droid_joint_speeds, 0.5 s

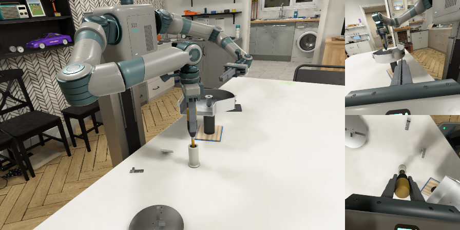R joints 66 50 -69 114 -103 98 22, 548 -277 171, 0 0 -100, -61 79 0, 36. L joints 53 67 -81 99 -18 64 -111, 459 219 200, -18 -97 -16, -98 18 0, 2. Torso joints 744. Base. Camera 925 -927 563, -52 74 -42, 83 55 -8

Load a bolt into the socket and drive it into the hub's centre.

[0.11, -0.01, 0.06, 0.02, 0.12, 0.11, 0.03, 1.00, 0.00, 0.00, 0.00, 0.00, 0.00, 0.00, 0.00, 1.00, 0.000, 0.000, 0.000, 0.000]
